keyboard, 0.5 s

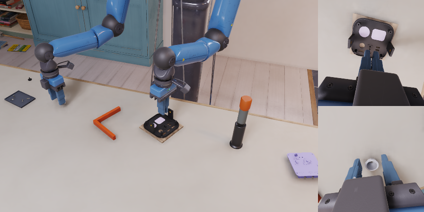R -433 770 1014, 1 100 1, -78 0 63, 45. L 16 713 871, -1 100 0, 66 0 75, 6. Base. Camera 807, 0 62 78, 100 0 0

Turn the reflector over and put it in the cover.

R> d10 f9 w11 L> z2
